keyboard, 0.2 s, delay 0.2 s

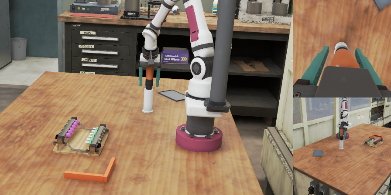R 35 525 1779, 1 95 30, 100 0 -5, 60. Camera 652, 1 31 95, 100 -5 0

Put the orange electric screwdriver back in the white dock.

> r8 s9
